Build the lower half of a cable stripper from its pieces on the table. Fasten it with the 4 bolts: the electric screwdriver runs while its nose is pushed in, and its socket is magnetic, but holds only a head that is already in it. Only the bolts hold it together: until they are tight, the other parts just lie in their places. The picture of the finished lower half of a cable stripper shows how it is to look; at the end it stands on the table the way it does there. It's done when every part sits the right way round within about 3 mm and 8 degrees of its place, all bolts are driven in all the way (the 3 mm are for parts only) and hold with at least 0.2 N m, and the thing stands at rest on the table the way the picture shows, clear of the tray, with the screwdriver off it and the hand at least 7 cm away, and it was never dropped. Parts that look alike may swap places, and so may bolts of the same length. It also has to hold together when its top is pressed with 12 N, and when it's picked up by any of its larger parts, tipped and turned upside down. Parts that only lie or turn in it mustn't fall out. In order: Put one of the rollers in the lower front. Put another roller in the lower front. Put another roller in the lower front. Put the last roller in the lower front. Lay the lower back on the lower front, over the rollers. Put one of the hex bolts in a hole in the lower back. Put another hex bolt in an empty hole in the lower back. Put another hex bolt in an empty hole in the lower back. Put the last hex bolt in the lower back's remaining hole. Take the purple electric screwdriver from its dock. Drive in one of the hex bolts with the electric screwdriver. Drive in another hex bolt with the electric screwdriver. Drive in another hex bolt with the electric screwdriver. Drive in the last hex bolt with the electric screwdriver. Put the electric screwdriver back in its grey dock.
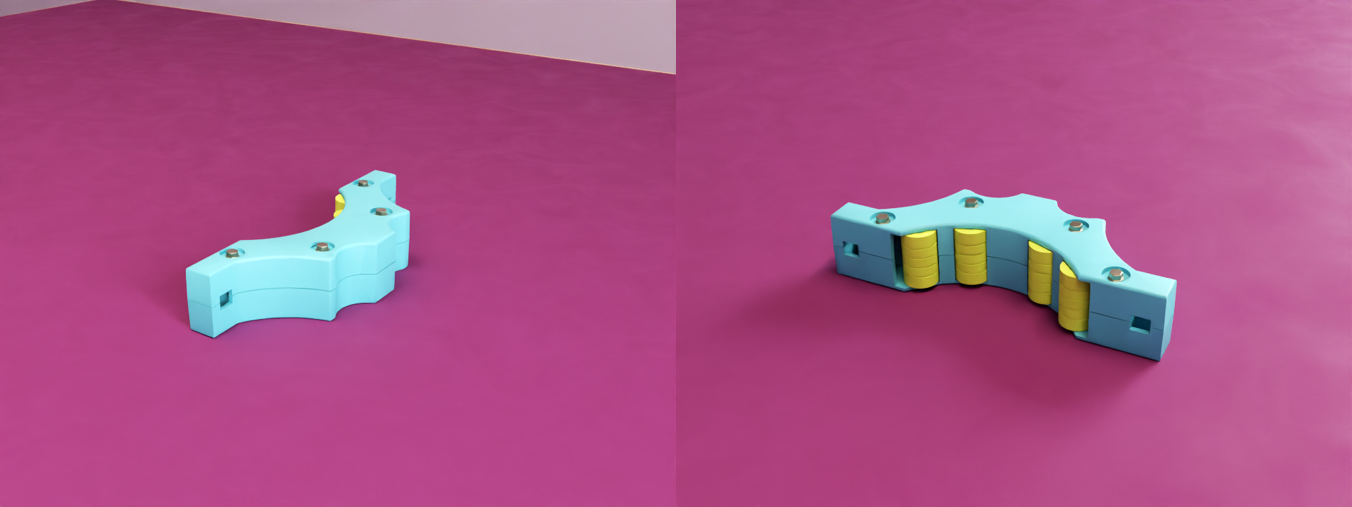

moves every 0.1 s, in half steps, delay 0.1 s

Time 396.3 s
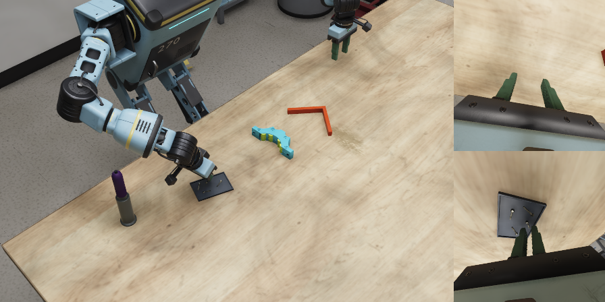C545 R474808532525591534420500561011e391730534 L592791661500600500429500429050e567742734

R499510496
R499510499
R500510500
R500510500
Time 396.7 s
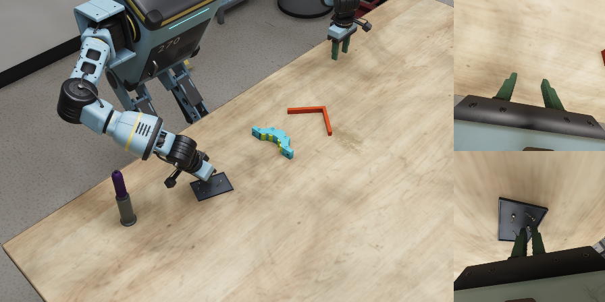C545 R473810531526591534421500561011e391731534 L592791661500600500429500429050e567742734

R501508499
hold
R500502500
R499504499
R499506499
R500500500
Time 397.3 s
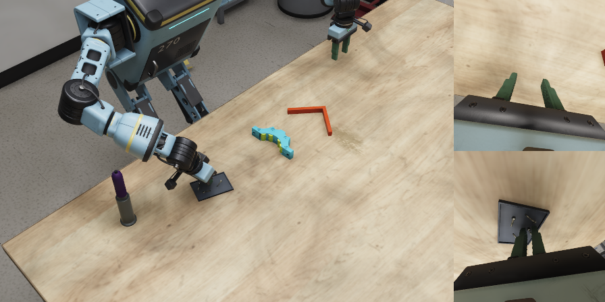C545 R474812531526591533421500561011e392732534 L592791661500600500429500429050e567742734

hold
hold
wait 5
R499500499500500500489
hold
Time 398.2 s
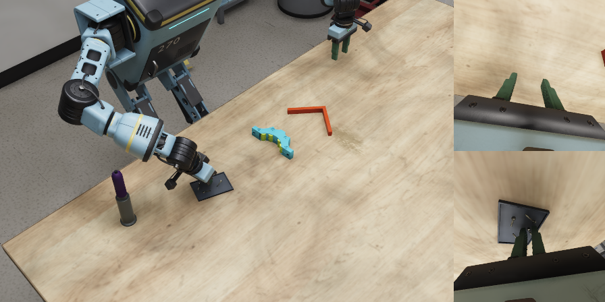C545 R474812531526591533421500561006e391732534 L592791661500600500429500429050e567742734

hold
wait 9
R500496500
R501492499
R501484501
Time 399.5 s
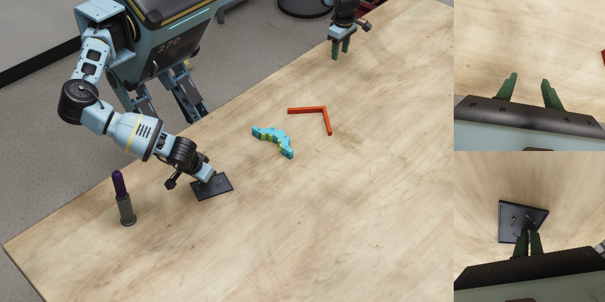C545 R473811531526591533421500561006e391732534 L592791661500600500429500429050e567742734

R501478504499498501500
R504474507494490503500
R508472514491484506500
R518472524486474508500
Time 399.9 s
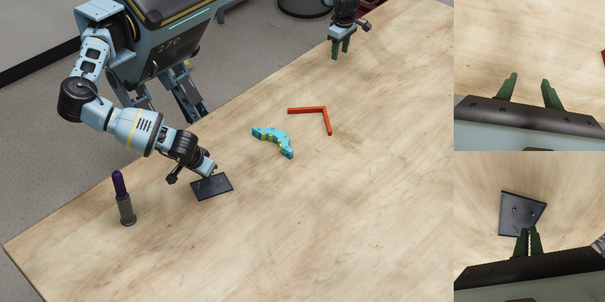C545 R475805532522592532417500556006e392728534 L592791661500600500429500429050e567742734

R525474534477466511500
R536476543469456511500e565456503
R546476550465448510500
R555480556462444510500
